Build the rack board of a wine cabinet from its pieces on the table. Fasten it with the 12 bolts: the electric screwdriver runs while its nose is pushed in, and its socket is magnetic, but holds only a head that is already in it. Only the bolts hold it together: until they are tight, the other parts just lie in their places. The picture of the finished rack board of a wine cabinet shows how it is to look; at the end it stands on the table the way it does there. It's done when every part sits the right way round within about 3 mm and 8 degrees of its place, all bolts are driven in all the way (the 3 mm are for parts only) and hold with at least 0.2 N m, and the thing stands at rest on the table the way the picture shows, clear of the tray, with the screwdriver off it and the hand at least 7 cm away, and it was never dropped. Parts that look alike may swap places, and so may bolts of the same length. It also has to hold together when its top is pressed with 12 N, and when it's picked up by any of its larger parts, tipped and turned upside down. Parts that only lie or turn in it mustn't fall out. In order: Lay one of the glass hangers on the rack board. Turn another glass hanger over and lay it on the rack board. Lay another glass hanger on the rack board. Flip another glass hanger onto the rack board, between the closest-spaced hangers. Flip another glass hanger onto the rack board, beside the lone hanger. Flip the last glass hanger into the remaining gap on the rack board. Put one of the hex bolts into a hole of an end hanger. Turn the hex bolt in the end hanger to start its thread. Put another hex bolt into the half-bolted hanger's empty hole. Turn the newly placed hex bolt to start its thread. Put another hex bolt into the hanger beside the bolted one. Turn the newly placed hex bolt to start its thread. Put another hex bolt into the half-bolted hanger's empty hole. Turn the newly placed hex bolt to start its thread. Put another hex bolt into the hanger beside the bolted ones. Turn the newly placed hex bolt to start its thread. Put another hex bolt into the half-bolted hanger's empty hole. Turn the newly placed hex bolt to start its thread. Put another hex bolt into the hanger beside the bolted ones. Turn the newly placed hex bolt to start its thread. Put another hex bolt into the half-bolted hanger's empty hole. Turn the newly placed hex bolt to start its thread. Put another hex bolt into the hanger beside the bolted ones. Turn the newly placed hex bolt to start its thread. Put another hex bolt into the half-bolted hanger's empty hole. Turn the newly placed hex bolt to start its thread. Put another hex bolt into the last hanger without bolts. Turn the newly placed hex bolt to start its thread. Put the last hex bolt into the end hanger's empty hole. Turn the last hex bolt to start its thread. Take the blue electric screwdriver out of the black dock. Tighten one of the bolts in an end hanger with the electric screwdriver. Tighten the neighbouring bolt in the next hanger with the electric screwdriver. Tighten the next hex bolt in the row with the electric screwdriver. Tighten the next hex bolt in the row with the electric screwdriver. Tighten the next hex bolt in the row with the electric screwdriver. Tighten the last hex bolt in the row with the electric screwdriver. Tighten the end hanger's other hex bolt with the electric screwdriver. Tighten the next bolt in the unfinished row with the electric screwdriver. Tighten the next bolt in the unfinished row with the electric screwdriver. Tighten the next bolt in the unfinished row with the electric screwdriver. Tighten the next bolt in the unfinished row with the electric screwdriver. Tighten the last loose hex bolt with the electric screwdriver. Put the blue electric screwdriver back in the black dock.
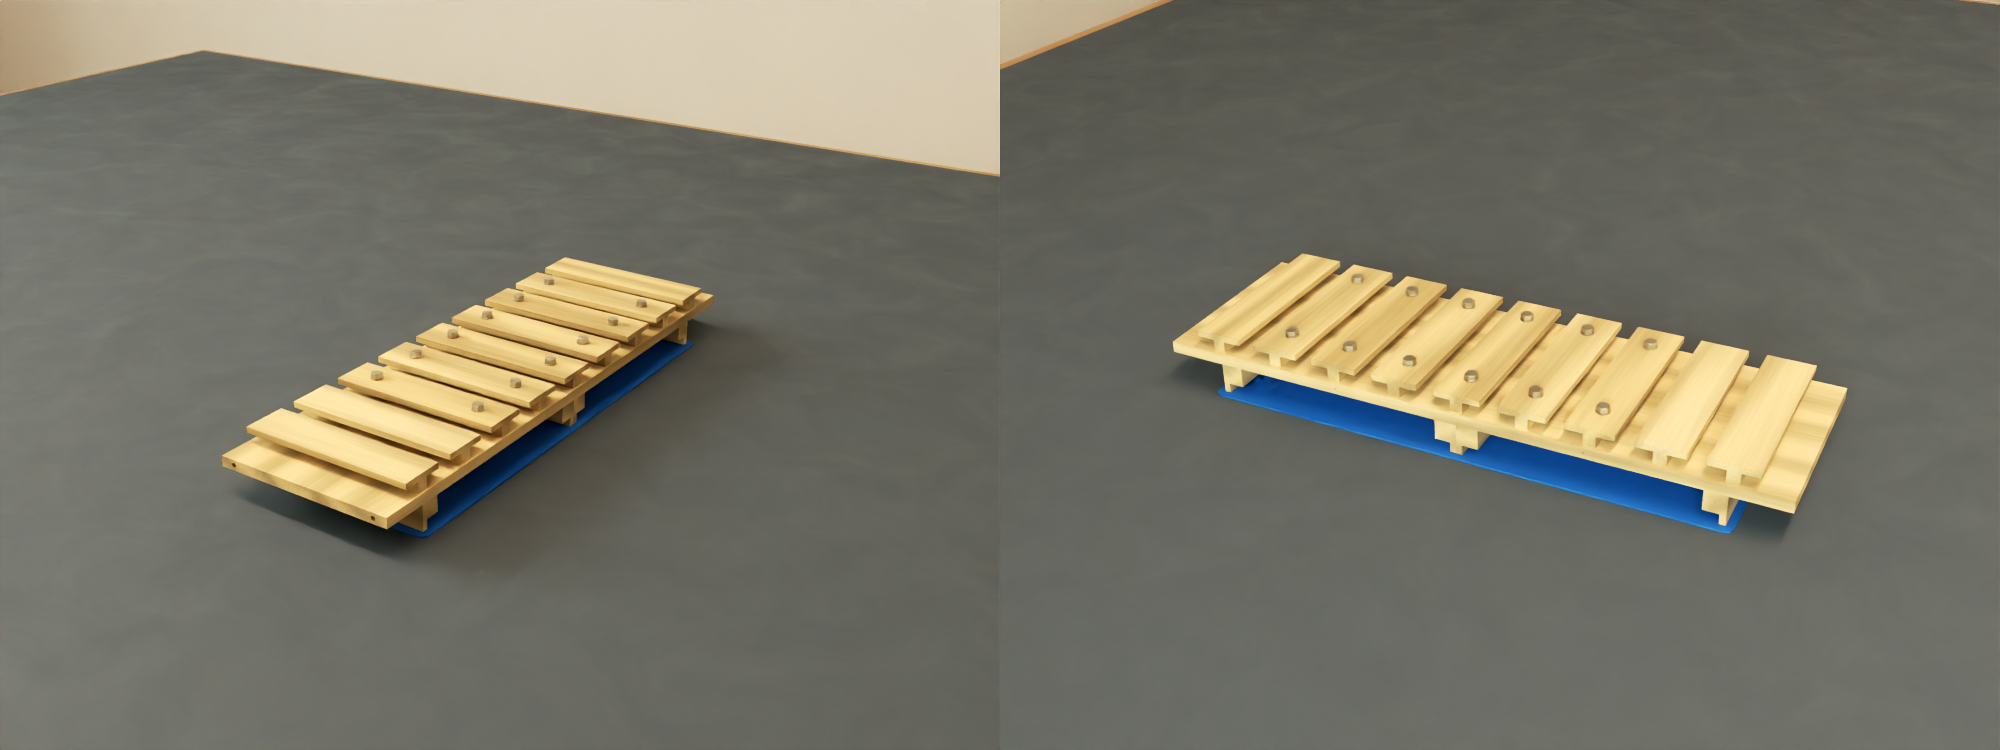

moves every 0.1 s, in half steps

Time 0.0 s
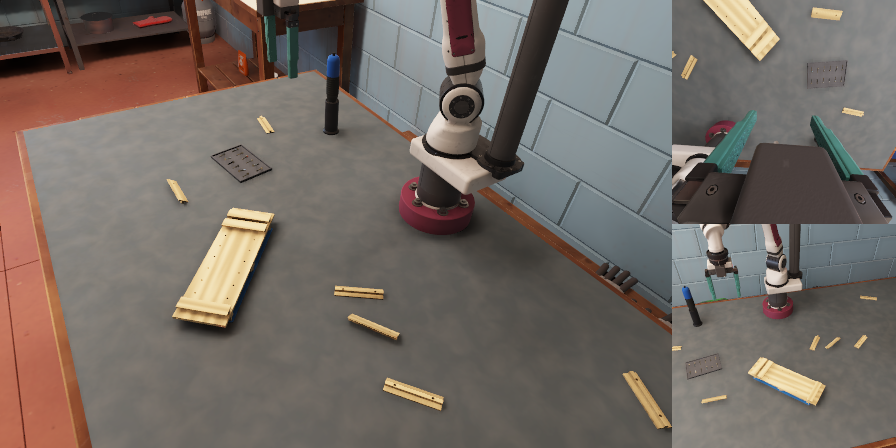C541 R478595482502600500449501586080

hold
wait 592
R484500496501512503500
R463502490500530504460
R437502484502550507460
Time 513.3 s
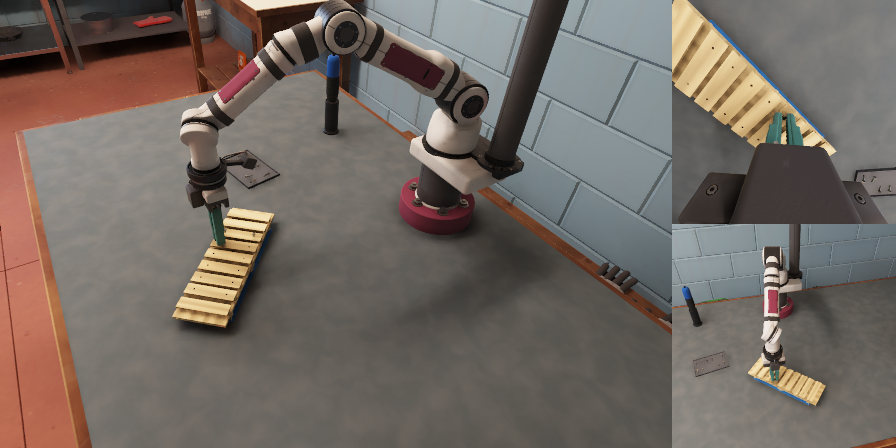C541 R448663426502600500457501590006

R500504500500606500500
R500506500500612500500
R500506500500612500500
R500504500500612500500
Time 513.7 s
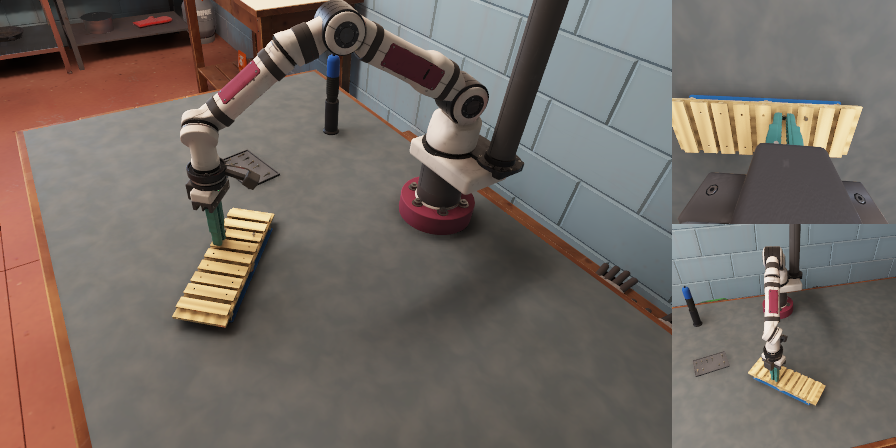C541 R448663426501600499533501594006

R499504502500612500500
R499506502500614500500
R499506502500614500500
R501506503500614500500
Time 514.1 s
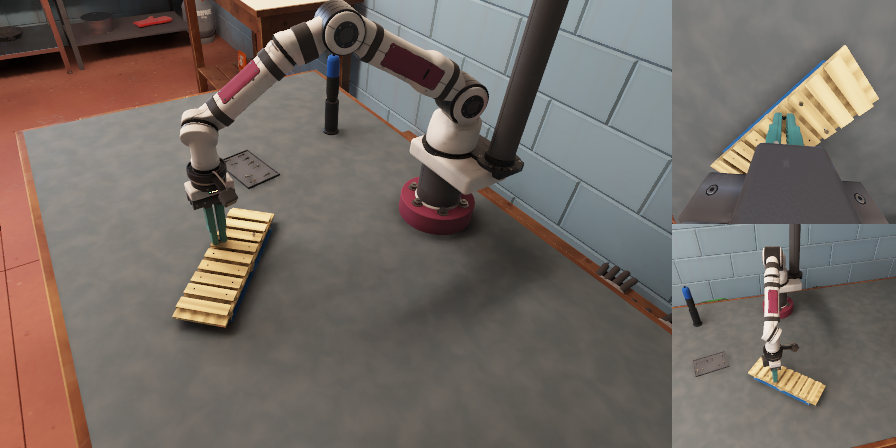C541 R448663426500600498591501542006

R501506503500612500500
R501506503502612501500
R501506503503612499500
R501506503501614498500
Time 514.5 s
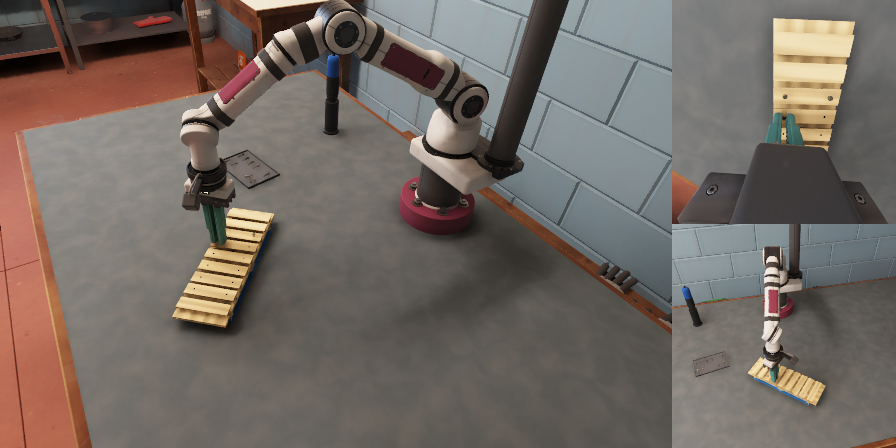C541 R449663425499600499594501466006

R501506503500614500500
R502506501500612500500
R502506501500604500500
R502506501500590500500
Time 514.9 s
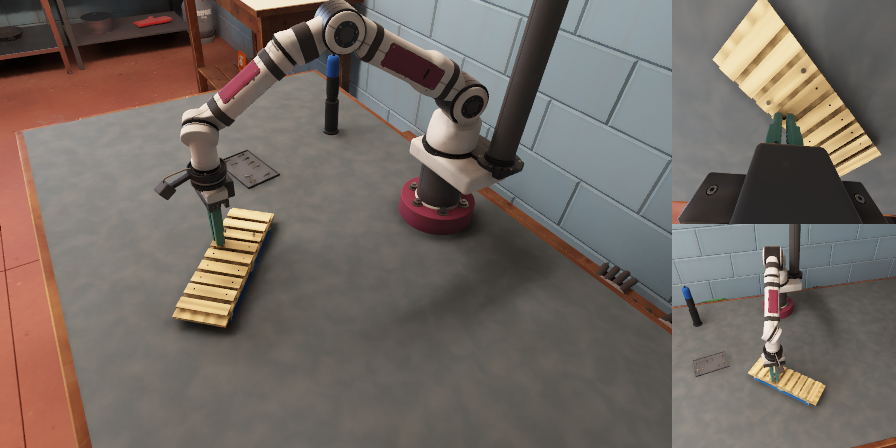C541 R448663425498600500545501411006

R502506501500564500514
R502506501501532498510
R502504501
R502504501500502500500
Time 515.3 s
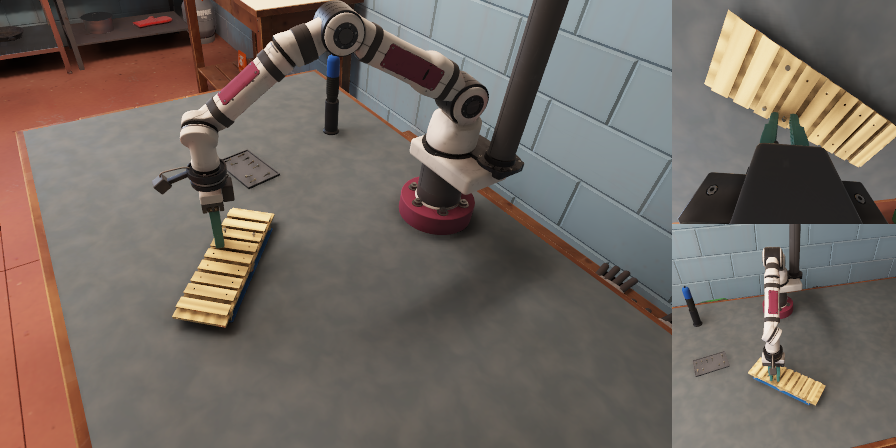C541 R449663425499600501525501403016

R500500500
hold
hold
hold
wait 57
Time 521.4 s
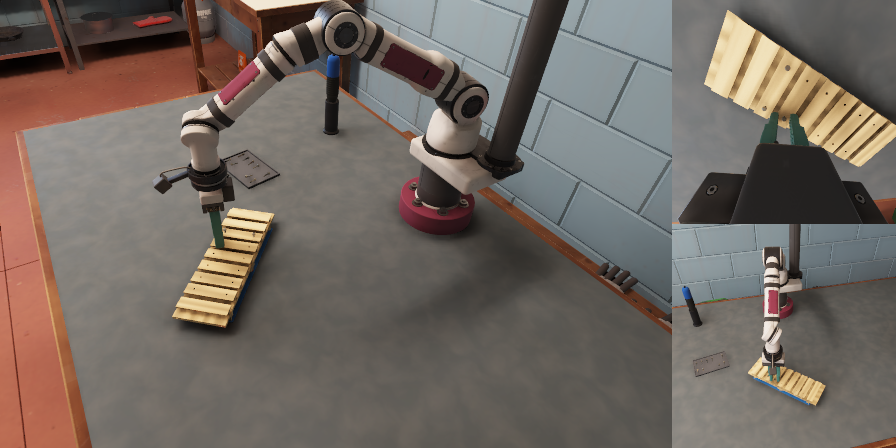C541 R449663425498600500525501403016

R500496500
R500486500
R500478504500494500500
R497472514500484500500
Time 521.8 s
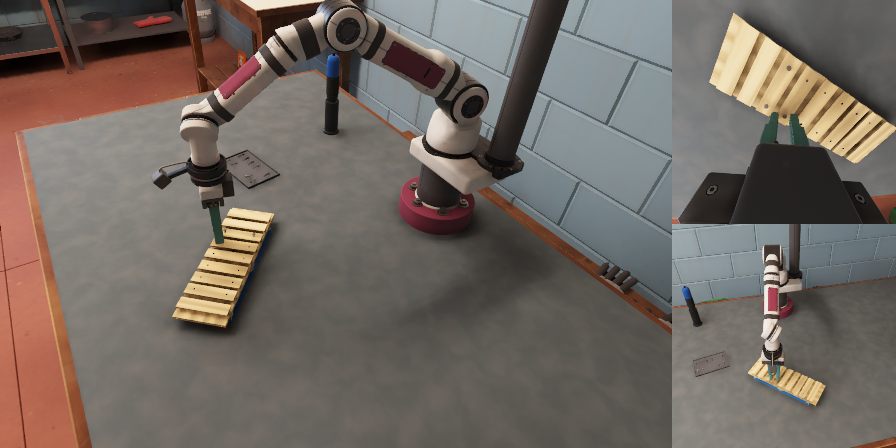C541 R449660426498600500528501404016

R495472530500466500500
R490478550500444500500
R489486568500422500494
R492490583500406500500
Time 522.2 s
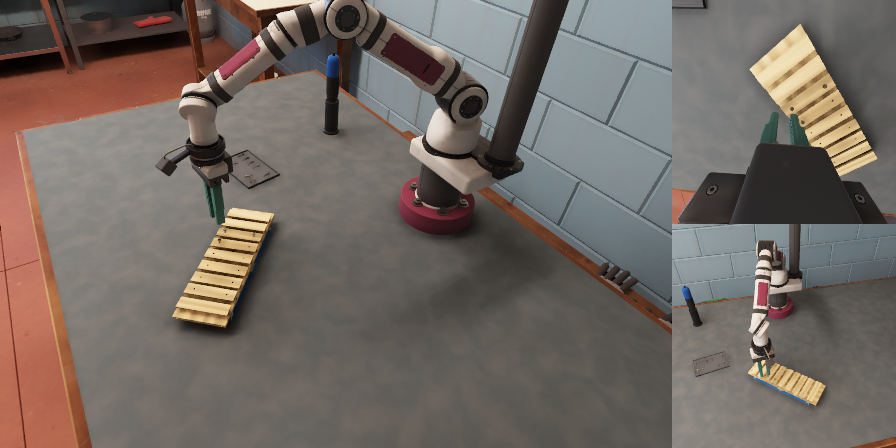C541 R447656437498600499566501425011

R495492590502394501500
R496494593502390501500
R500496594503388499500
R503498593503388499500
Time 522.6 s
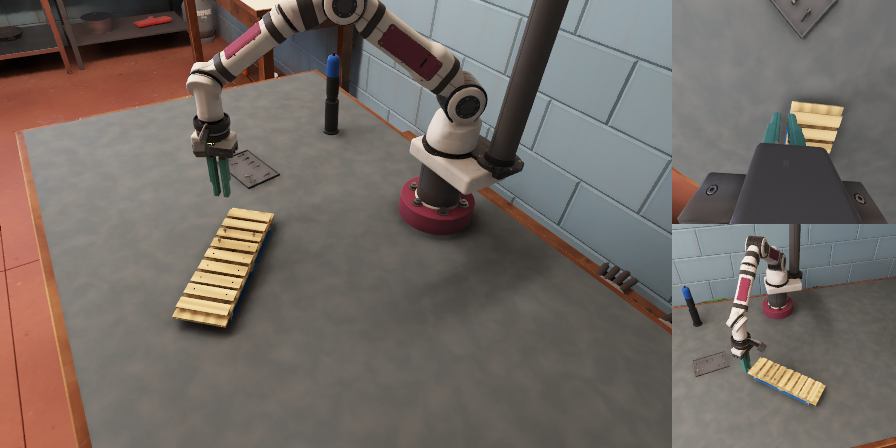C541 R446655457499600498600501493010

R505500592502386501500
R510500592500386500500
R515500589503388499500
R518500588503386499500
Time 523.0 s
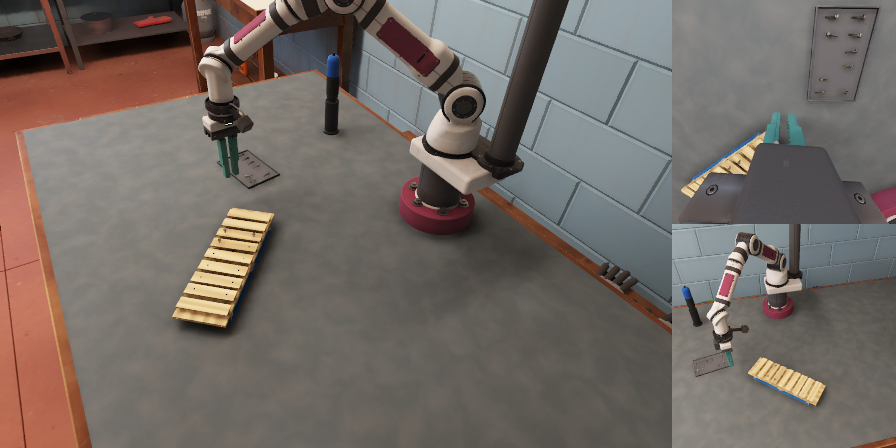C541 R448655475500600498575501566010

R520502587503388499500
R525506591502386501500
R528510590502388501500
R530516582503390499500
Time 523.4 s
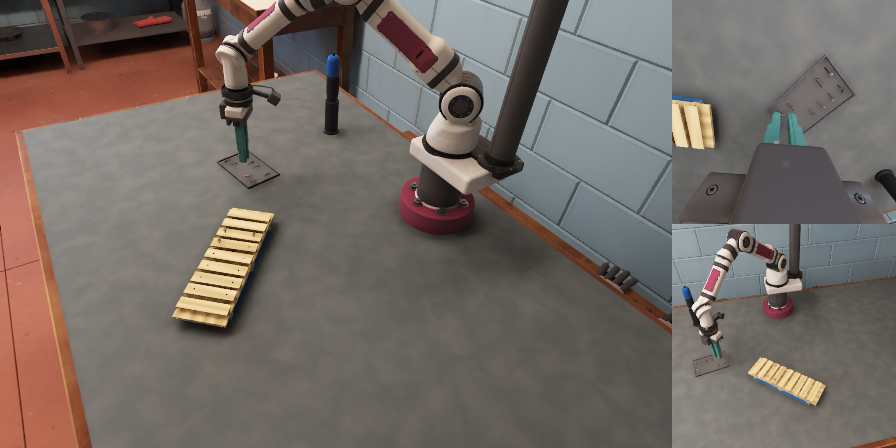C541 R453656493501600498505502600010

R530522574503396499500
R529528563503408499500
R524532550502428501500
R516534532502452501500
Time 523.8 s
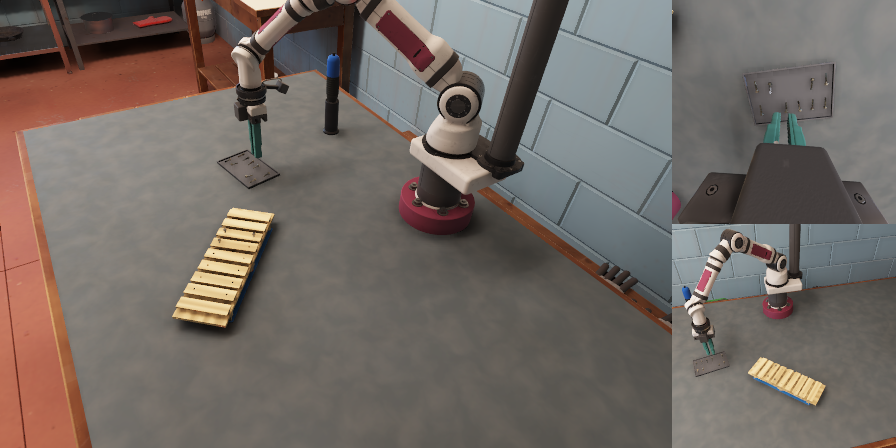C541 R458662505501600499448501585010

R509534516503474499500
R504530506503488499500
R500520500
hold
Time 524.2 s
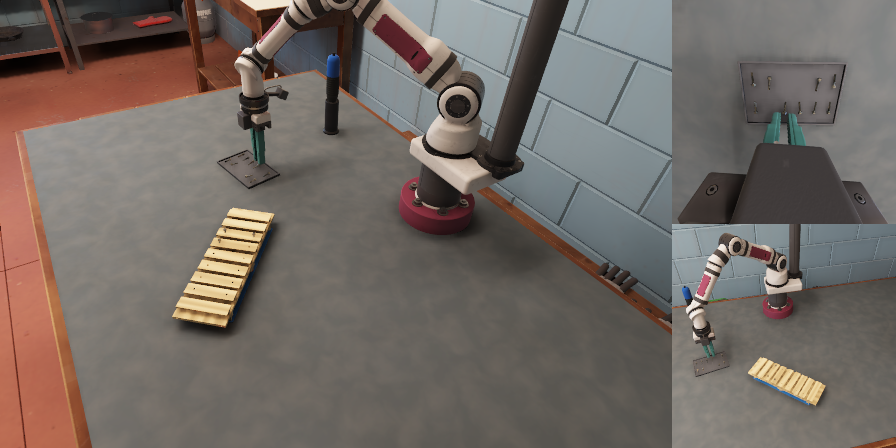C541 R459667506502600501441501581010

R500502500
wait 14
R500502500
R498508499
R498512499
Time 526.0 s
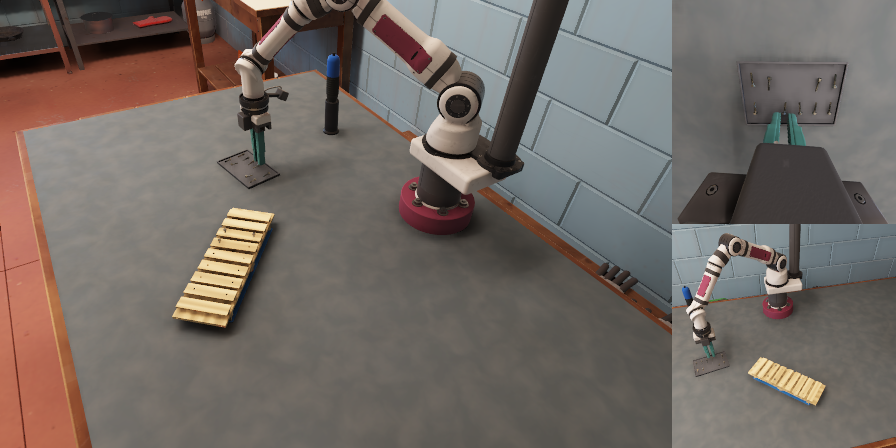C541 R459668506502600501441501581010

R501514498
R501512498
R501508498
R500506500
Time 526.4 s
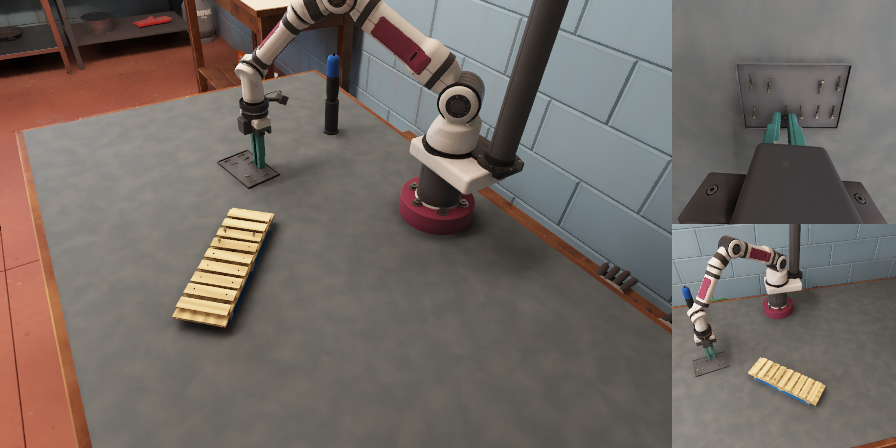C541 R459671506502600501441501581010

R500506500
hold
hold
R500502500500500500490
hold
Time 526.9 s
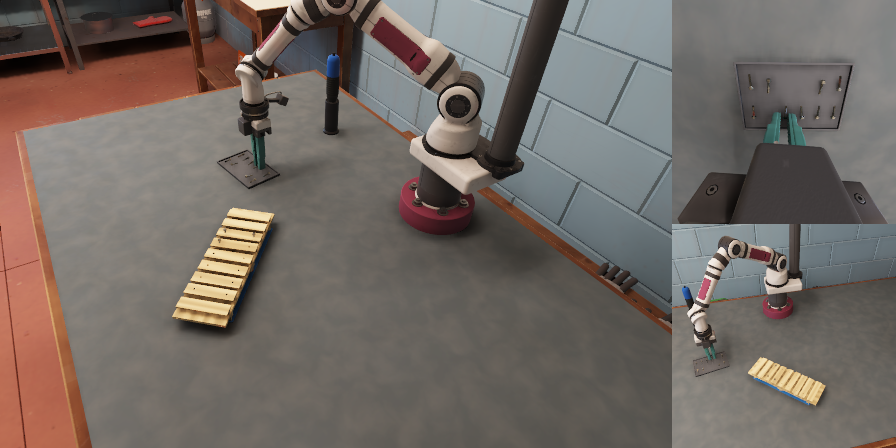C541 R459671506502600501441501581010

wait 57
R500502500
hold
hold
hold
hold
hold
hold
hold
hold
hold
hold
R500498500
R500490500
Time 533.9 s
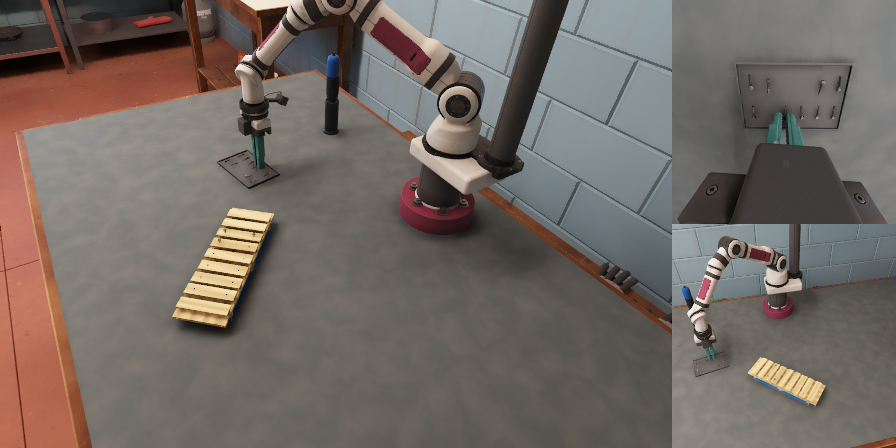C541 R459671506502600501441501581006

R500476500
R500460500
R502448490504496500500
R503440471514488497500
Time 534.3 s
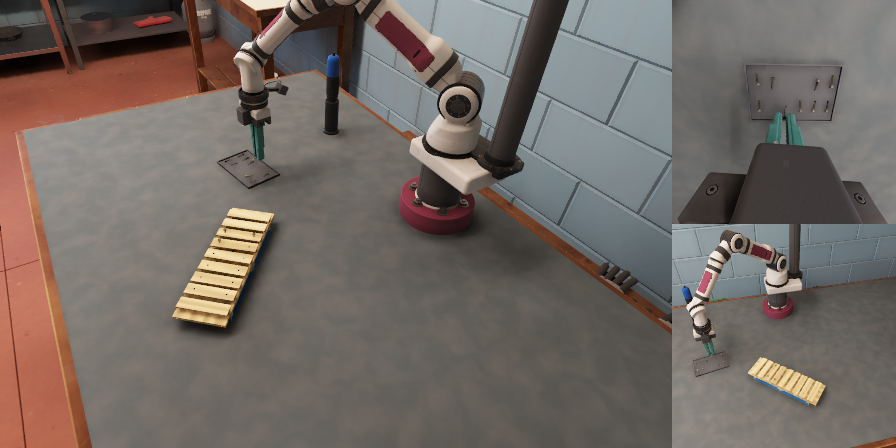C541 R459662505502600503440498580006

R502444451526478493500
R502454434536470490500
R504464418543464489500
R504474407547460488500
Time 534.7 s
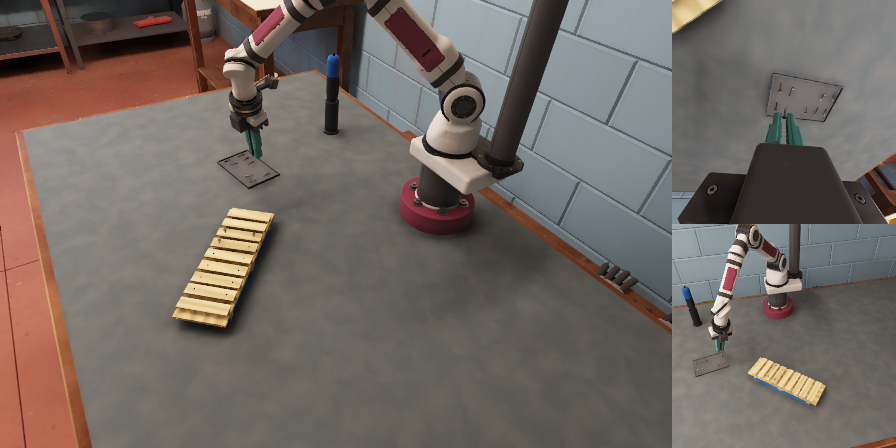C541 R459653490504595531423483562006

R506484401552458488500
R506492400554456487500
R506496400554454487500
R504500401553456486500
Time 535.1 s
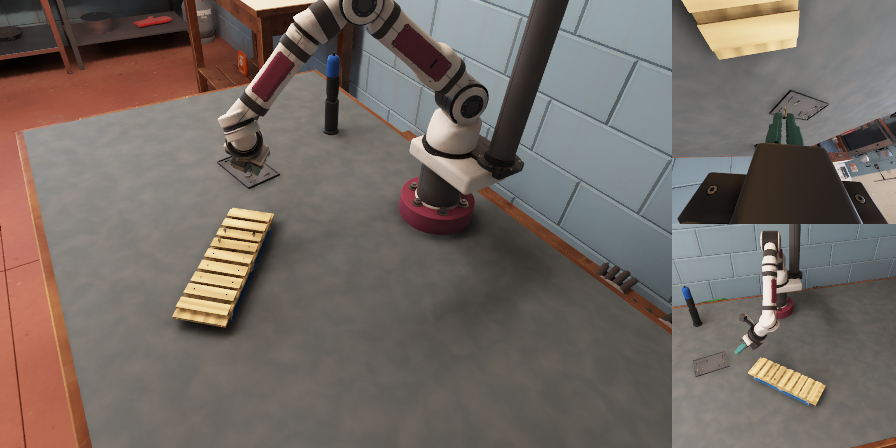C541 R461651469496576565407473526006

R506500401552456488500
R504500401554454489500
R503500398554454487500
R501502397554456487500
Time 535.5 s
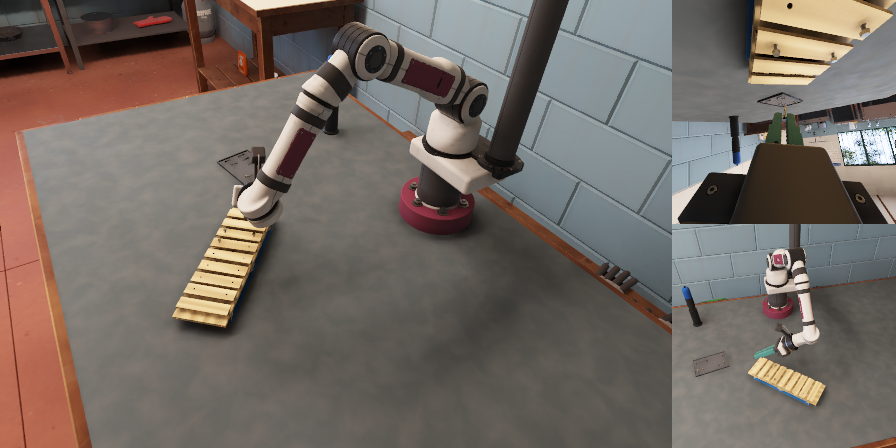C541 R461650448478548585403480486006

R503504398554456489500
R502506405552456488500
R503510415547460488500
R501514430538468491500
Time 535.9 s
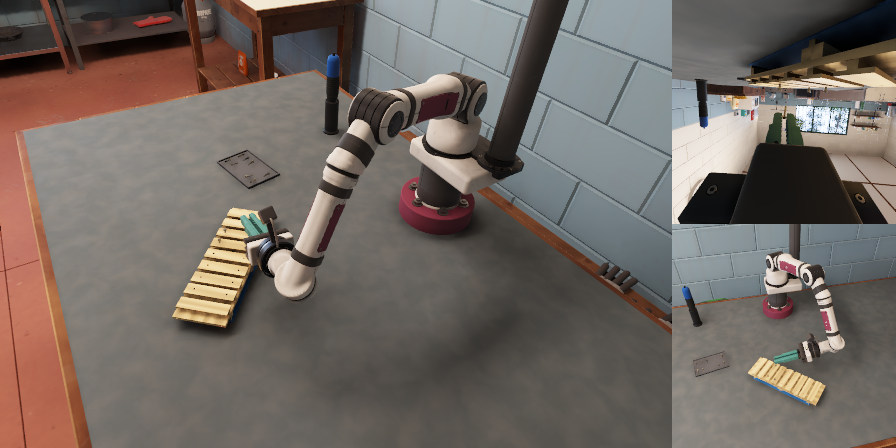C541 R462652429455519587411498454006

R502518449528476494500
R501522470517486494500
R501522485510492497500
R500518496
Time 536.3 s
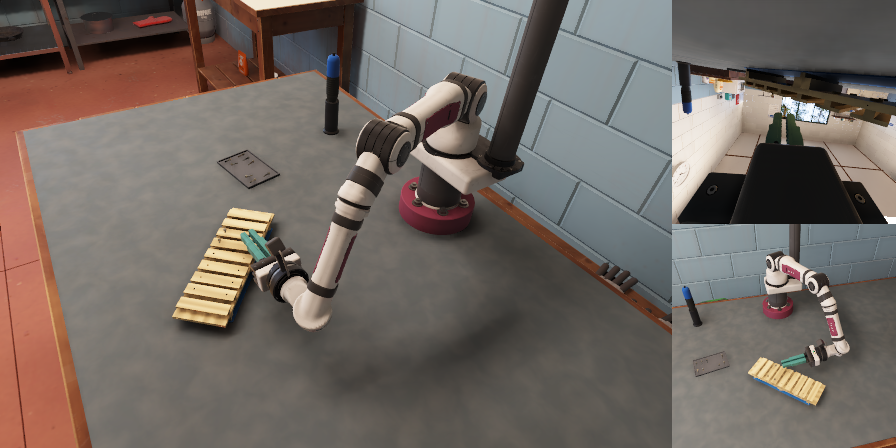C541 R463656423447510584416505446006

R497512501
R497508501
R497506501
hold
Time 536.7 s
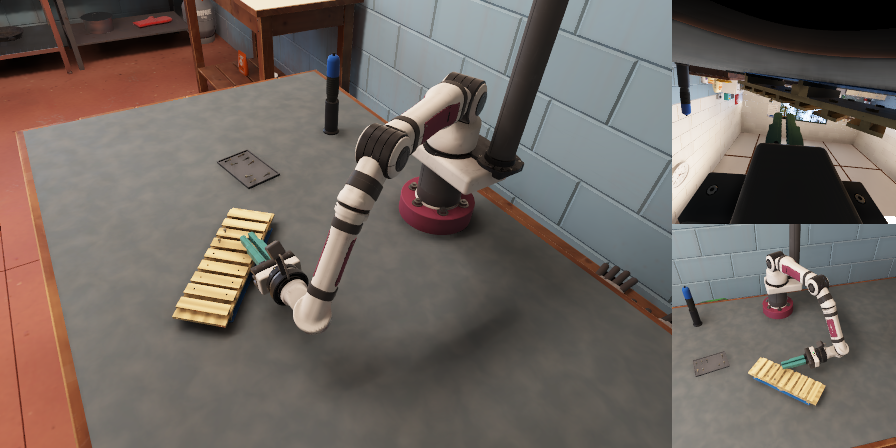C541 R462657423447511584416505446006

hold
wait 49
R502502501
R502504501
R502506501
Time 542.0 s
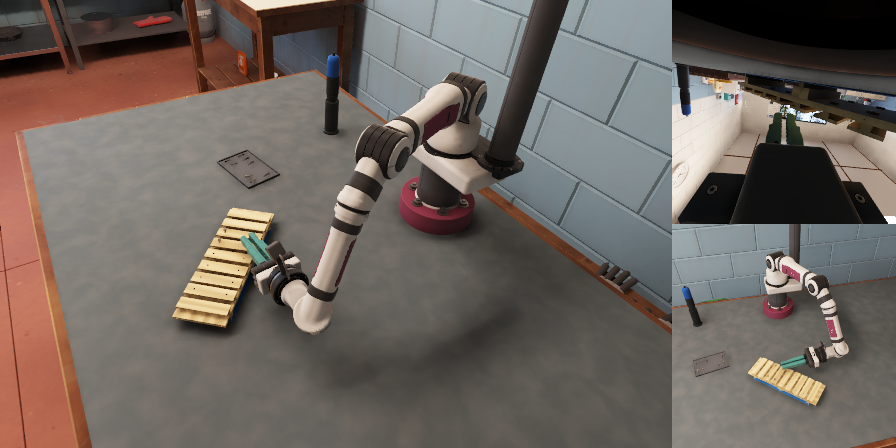C541 R462658423447511584416505446006

R500506500
R499504502
R499502502
R500502500
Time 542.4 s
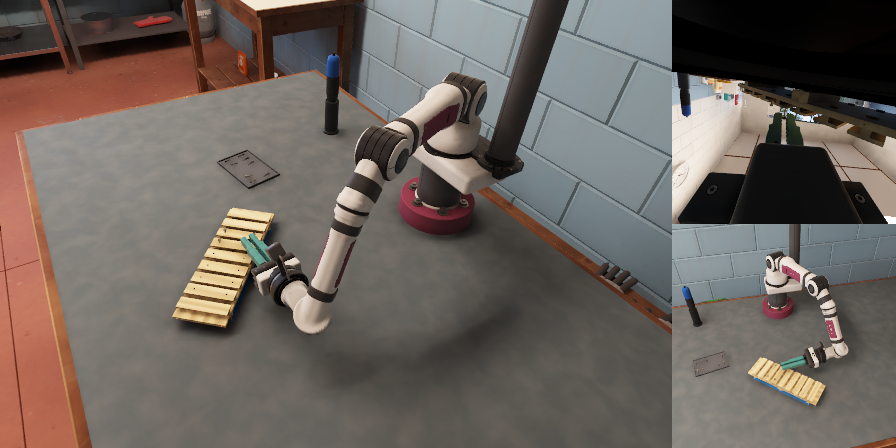C541 R462659424447511584416505446006

hold
R500504500
hold
R500504500
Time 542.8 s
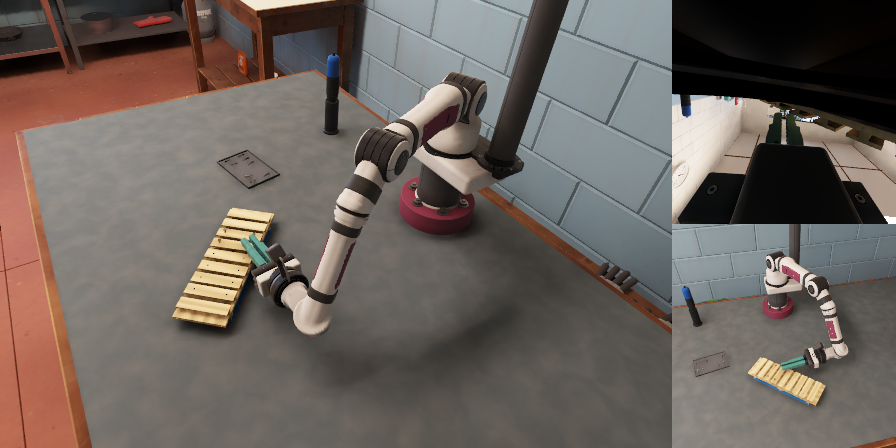C541 R462659424447511584416505446006

R501504498
R501504498
R500504500
R500504500
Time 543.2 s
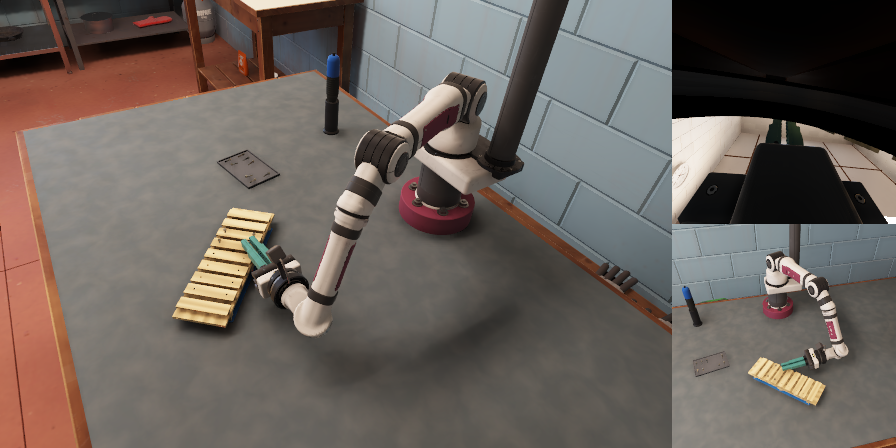C541 R462660423447511584416505446006

R500504500
R500504500
R500504500
R500504500
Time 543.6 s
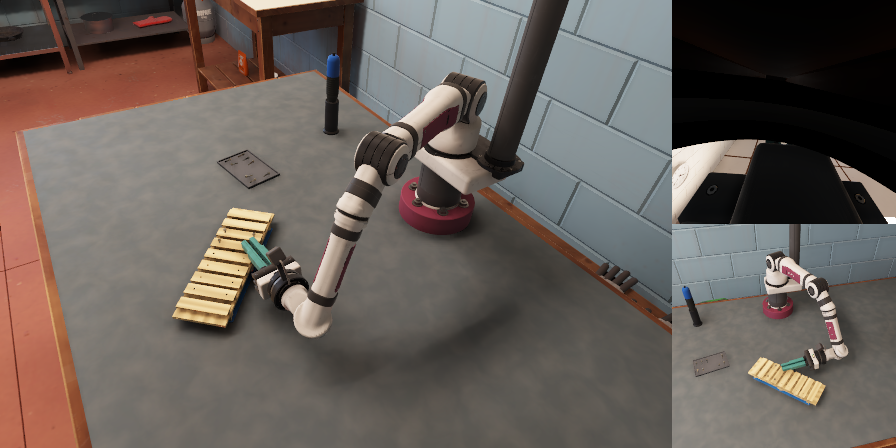C541 R462661423447511584416505446006

R500504500
hold
hold
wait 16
R500500500499500497515
